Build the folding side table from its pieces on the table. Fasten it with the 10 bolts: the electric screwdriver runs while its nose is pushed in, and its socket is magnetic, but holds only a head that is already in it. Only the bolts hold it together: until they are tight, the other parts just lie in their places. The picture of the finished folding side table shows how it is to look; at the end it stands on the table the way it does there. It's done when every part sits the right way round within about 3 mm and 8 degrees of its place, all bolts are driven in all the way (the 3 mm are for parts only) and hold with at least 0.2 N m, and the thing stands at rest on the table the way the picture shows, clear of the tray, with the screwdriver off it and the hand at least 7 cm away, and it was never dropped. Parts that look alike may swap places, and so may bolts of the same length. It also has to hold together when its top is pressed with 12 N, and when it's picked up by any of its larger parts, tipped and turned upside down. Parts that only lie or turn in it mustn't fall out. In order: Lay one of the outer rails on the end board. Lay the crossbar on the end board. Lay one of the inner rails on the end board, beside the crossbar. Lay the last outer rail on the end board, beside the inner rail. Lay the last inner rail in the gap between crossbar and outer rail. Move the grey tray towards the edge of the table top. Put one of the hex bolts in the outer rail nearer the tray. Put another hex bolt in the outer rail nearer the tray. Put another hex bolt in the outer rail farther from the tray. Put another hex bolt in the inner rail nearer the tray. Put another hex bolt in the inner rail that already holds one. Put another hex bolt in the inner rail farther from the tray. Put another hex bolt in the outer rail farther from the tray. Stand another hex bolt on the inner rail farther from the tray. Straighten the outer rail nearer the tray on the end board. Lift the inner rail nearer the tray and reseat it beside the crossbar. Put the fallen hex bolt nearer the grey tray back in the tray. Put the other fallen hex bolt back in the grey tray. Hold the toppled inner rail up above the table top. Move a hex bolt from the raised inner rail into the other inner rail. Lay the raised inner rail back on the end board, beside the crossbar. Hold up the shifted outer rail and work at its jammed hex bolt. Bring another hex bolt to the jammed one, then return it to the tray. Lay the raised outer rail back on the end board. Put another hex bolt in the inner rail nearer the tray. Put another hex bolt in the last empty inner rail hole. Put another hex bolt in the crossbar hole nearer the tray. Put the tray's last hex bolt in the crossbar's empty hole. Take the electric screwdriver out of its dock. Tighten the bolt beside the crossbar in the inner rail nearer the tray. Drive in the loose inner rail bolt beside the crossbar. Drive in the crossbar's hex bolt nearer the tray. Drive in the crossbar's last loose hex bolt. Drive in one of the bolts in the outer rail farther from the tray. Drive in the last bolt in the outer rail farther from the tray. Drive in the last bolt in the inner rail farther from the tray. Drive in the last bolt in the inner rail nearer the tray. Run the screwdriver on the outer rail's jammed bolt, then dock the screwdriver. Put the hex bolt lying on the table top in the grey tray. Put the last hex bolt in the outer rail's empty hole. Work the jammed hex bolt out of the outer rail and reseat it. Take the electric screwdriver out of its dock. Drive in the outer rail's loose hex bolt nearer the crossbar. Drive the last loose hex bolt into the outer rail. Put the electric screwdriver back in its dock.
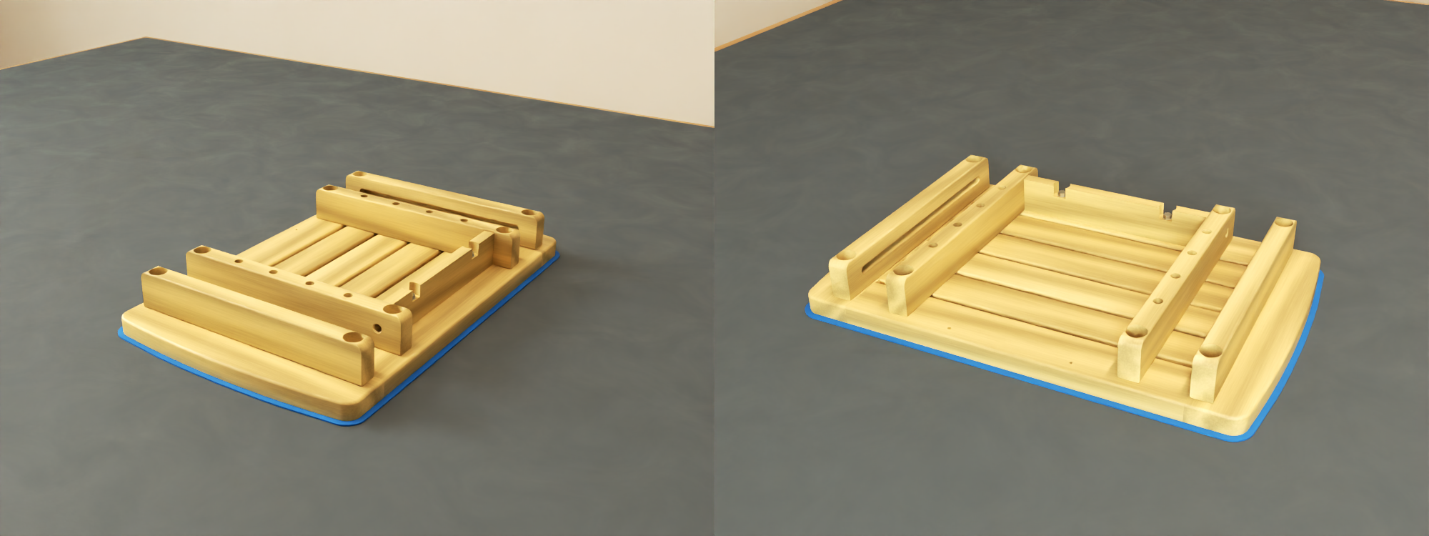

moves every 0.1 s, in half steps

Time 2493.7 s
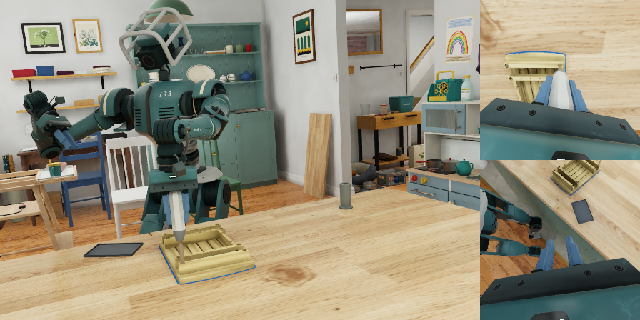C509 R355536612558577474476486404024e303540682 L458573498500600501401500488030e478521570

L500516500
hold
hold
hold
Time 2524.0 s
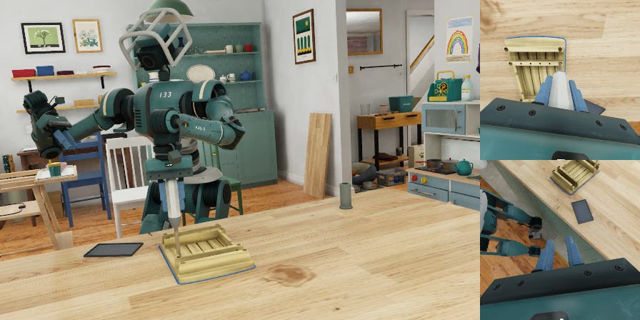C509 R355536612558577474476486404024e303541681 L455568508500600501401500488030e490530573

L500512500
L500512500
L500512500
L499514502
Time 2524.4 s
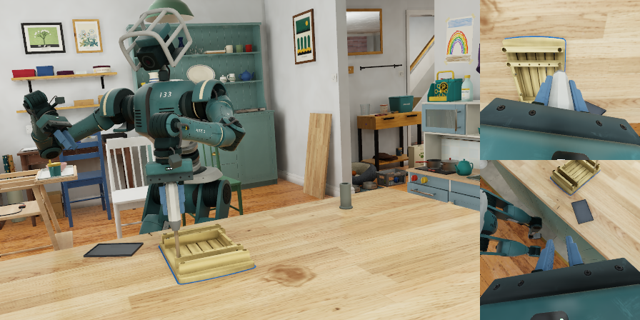C509 R355536612558577474476486404024e303540681 L455570508500600501401500488030e490531573

L500514500
L500510500
L500510500
L499512502
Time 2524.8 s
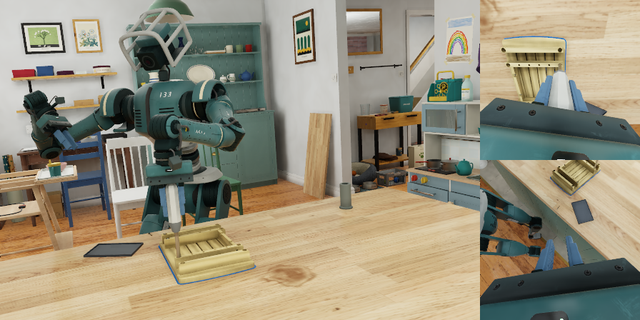C509 R355536612558577474476486404024e303541682 L455571508500600501401500488030e490531573

hold
L500512500
L500512500
L500512500
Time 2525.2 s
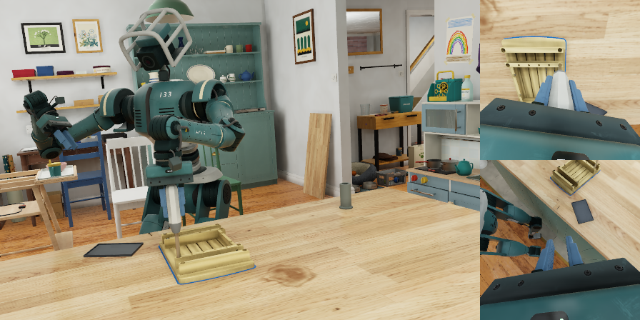C509 R355536612558577474476486404024e303541682 L455572508500600501401500488030e490532573

hold
L500514500
hold
hold
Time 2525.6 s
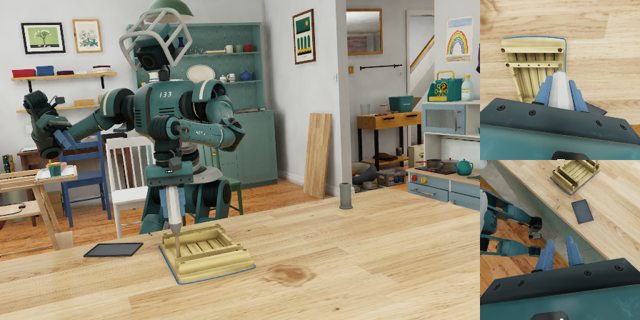C509 R355536612558577474476486404024e303541682 L455572508500600501401500488030e489532573

L499514502
hold
hold
L500514500
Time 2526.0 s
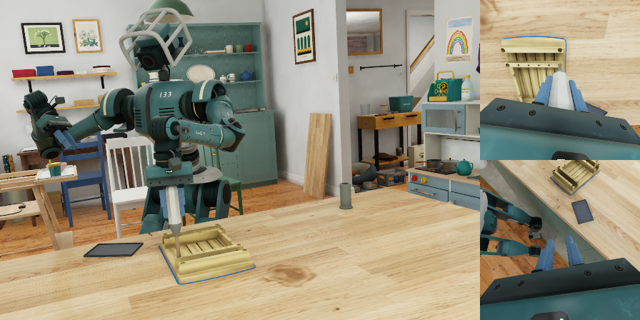C509 R355536612558577474476486404024e303541682 L454572509500600500401500488030e490532573

hold
L500514500
hold
hold
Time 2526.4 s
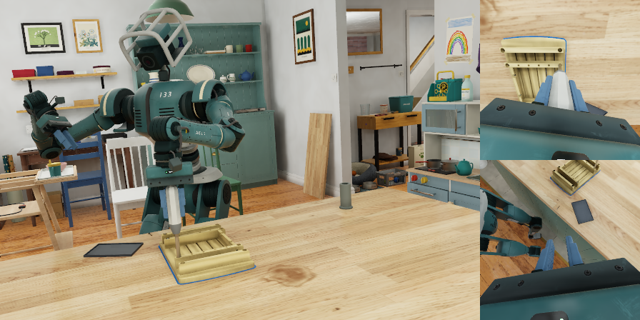C509 R355536612558577474476486404024e303541682 L455572508500600501401500488030e490532573

L499516502
hold
L500514500
hold
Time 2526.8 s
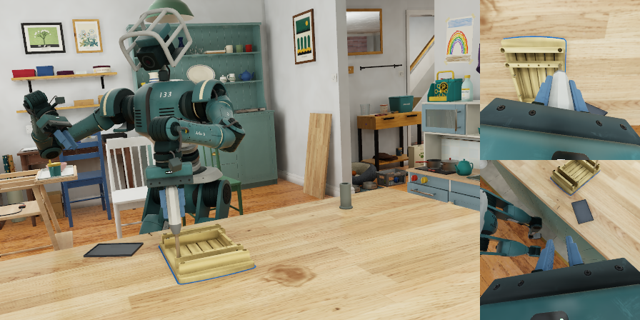C509 R355536612558577474476486404024e303541682 L455573508500600500401500488030e490532573

L500514500
hold
L499516502
hold
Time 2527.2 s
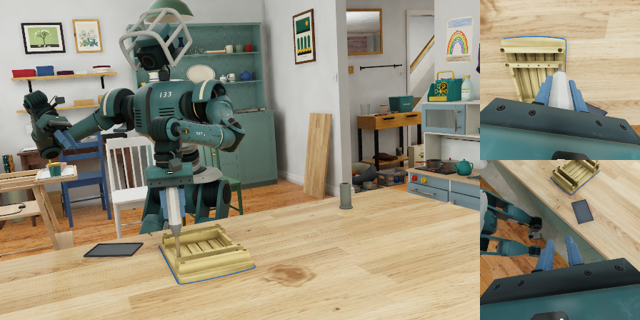C509 R355536612558577474476486404024e303541681 L455573508500600500401500488030e490532573

hold
L500514500
hold
L500514500
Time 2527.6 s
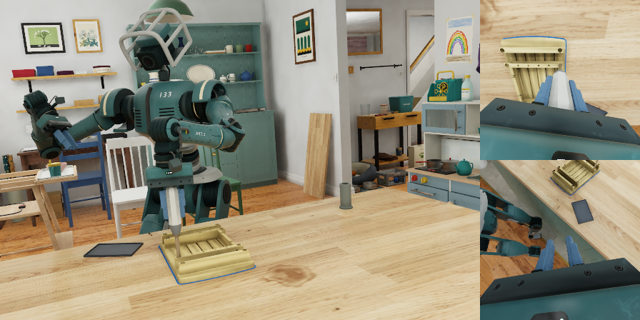C509 R355536612558577474476486404024e303541681 L455573508500600501401500488030e490532573

hold
L499516502
hold
hold
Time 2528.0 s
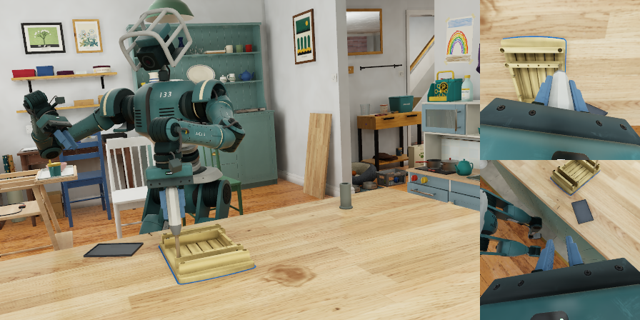C509 R355536612558577474476486404024e303541681 L454573508500600500401500488030e490532574

hold
hold
hold
hold
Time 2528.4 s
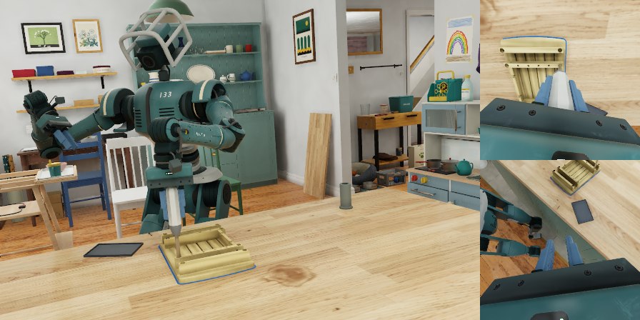C509 R355536612558577474476486404024e303541681 L454573508500600500401500488030e490532574

L500514500
L500516500
hold
hold
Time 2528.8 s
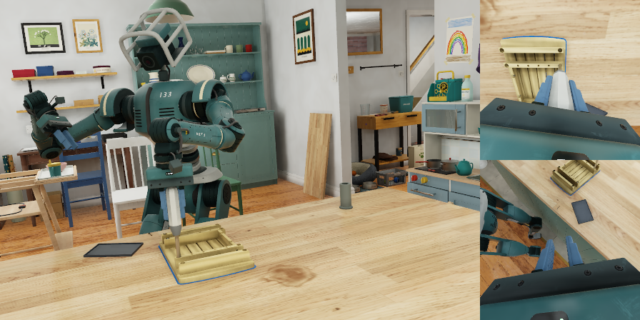C509 R355536612558577474476486404024e303541681 L455573508500600501401500487030e489532573

hold
hold
hold
hold
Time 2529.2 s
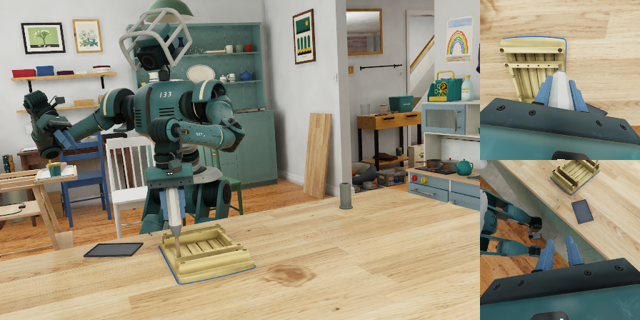C509 R355536612558577474476486404024e303541681 L455573508500600501401500488030e489532573

hold
hold
hold
hold
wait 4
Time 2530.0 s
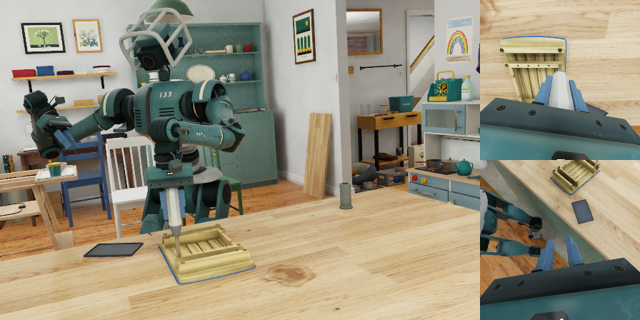C509 R355536612558577474476486404024e303541681 L455573508500600501401500488030e489532573

hold
Le485526506
hold
hold
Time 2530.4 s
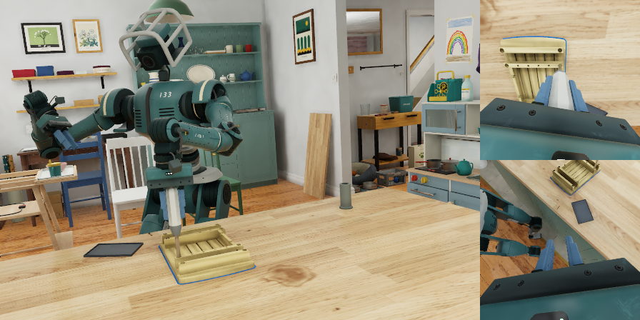C509 R355536612558577474476486404024e303541681 L454573508500600501401500488030e487535574

hold
hold
L499508502
L500502503
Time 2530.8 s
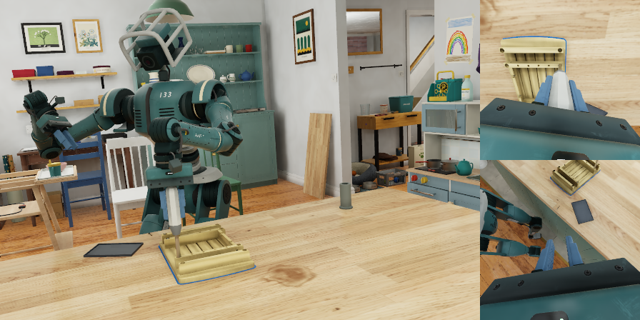C509 R355536612558577474476486404024e303541681 L455573508500600500401500488030e488535574

L500496503
L499490502
L499484502
L500472503
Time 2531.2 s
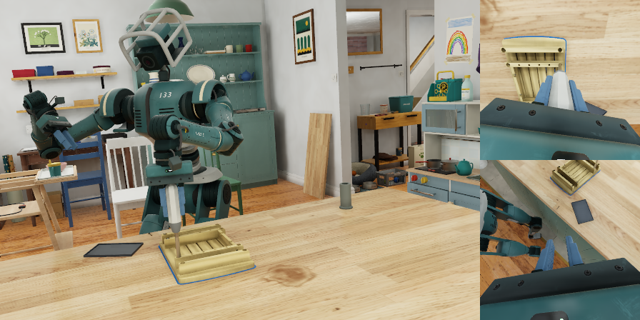C509 R355536612558577474476486404024e303541681 L454571509500600501401500488030e488534574

L497470510
L491476521
L486480542e525510507
L481484558e540508510
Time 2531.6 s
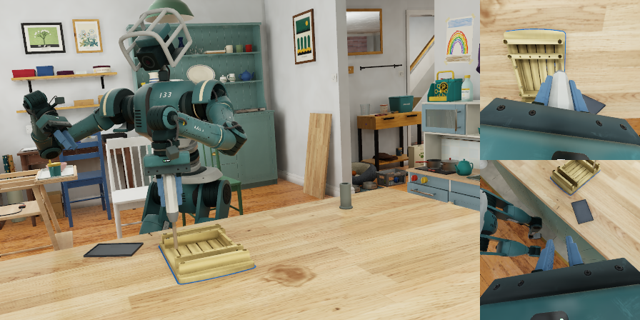C509 R355536612558577474476486404024e303541681 L452566515500600500401500488030e491534574

L476488572e547504511
L474492578e544498511
L471496581e540496510
L471498578e535490507
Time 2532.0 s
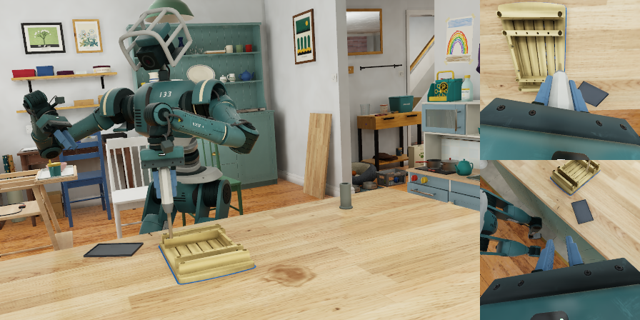C509 R355536612558577474476486404024e303540682 L446564531500600500401500488030e500535577

L472504577e532486504
L475504569e528482503
L483508552e518486503
L489512532
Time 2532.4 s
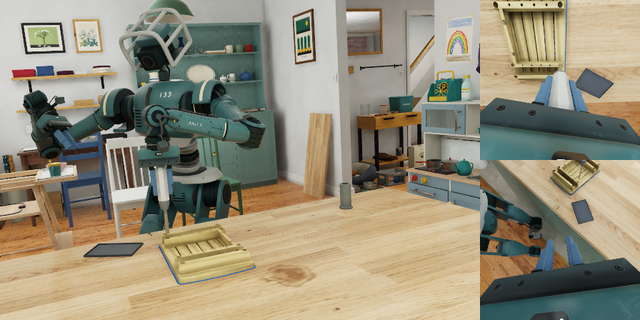C509 R355536612558577474476486404024e303540681 L442566544500600501401500488030e506532578

L495510514e504496501
hold
hold
hold
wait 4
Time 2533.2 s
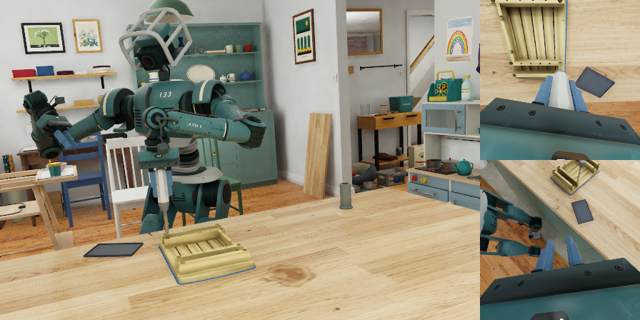C509 R355536612558577474476486404024e303540682 L441567545500600501401500488030e507531578

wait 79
L499500502
L499506502
L499510502
L500512500
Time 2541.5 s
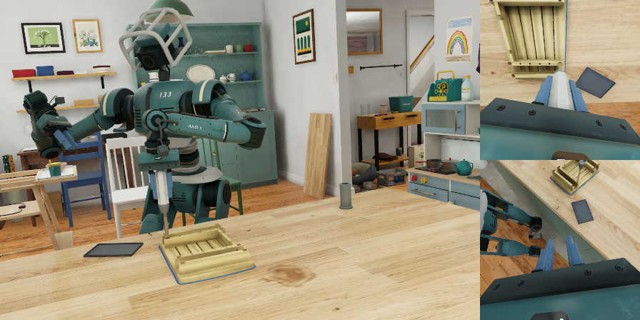C509 R355536612558577474476486404024e303540682 L441569545500600501401500488030e507532578

L500512500
L500512500
L500512500
L500514500
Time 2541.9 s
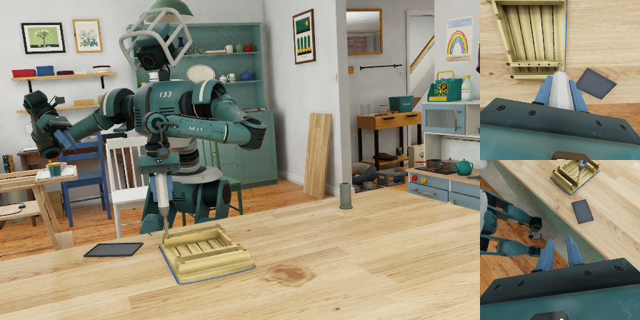C509 R355536612558577474476486404024e303540682 L441571545500600501401500488030e507533579

hold
L502510501
L500512500
hold
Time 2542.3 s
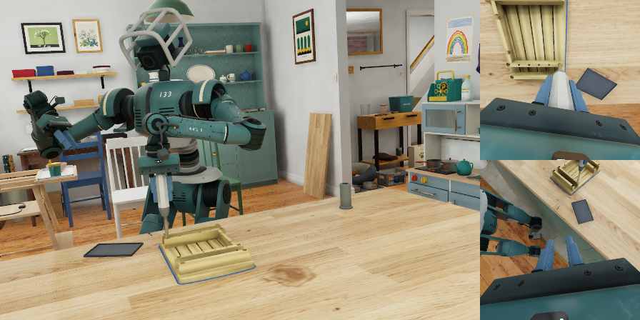C509 R355536612558577474476486404024e303540682 L441571545500600501401500488030e507533579

hold
L500510500
hold
L500512500
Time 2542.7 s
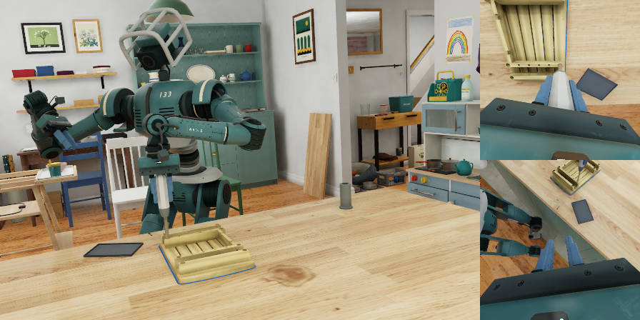C509 R355536612558577474476486404024e303540682 L441572545500600501401500488030e507533579

hold
hold
L499512502
hold
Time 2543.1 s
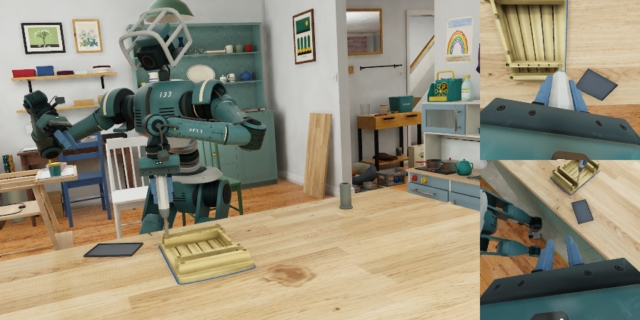C509 R355536612558577474476486404024e303540682 L441572545500600501401500488030e507533579

hold
L500512500
hold
L500512500
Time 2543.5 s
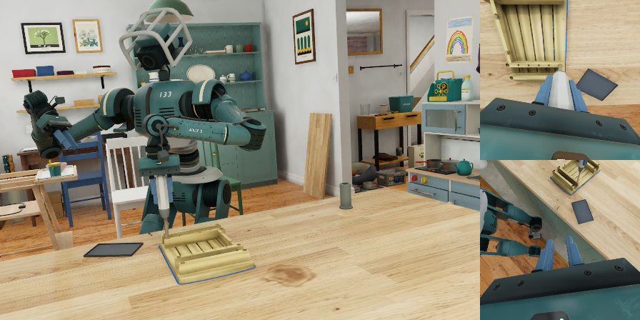C509 R355536612558577474476486404024e303540682 L441572545500600501401500488030e507533579

hold
L499514502
hold
hold
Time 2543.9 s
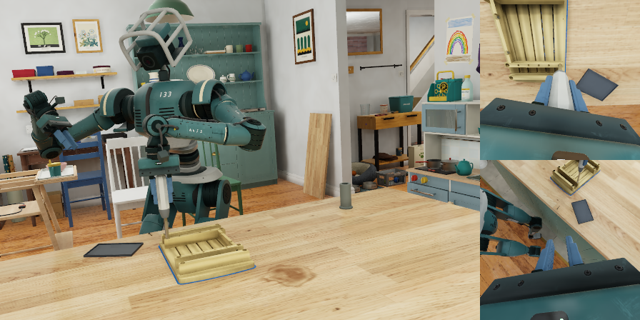C509 R355536612558577474476486404024e303540682 L441572545500600500401500488030e507533579

L500512500
hold
hold
L500514500
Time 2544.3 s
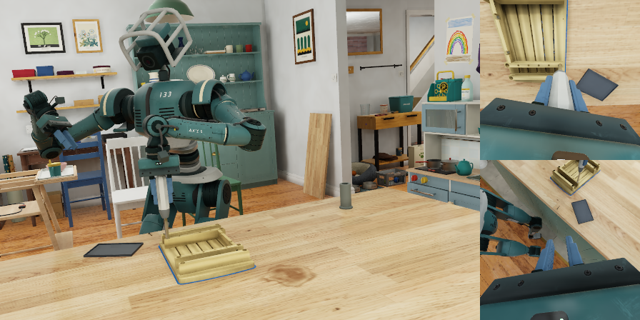C509 R355536612558577474476486404024e303540682 L441573545500600501401500488030e507533579

hold
hold
hold
hold
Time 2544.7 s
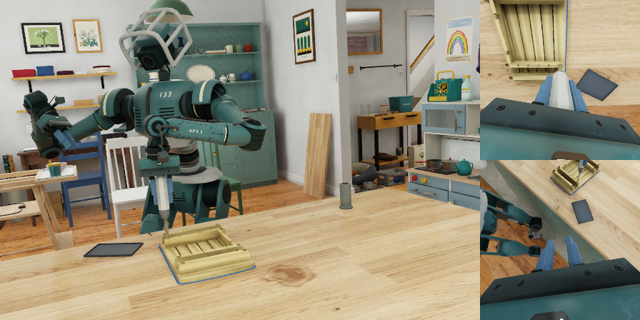C509 R355536612558577474476486404024e303540682 L441573545500600501401500488030e507534579

hold
hold
hold
L499514502
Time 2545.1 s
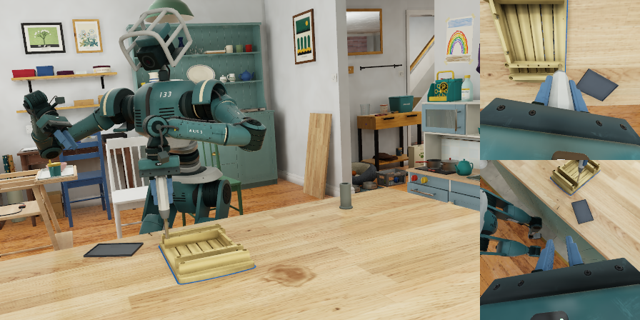C509 R355536612558577474476486404024e303540682 L441573545500600501401500488030e507534579

hold
hold
hold
hold
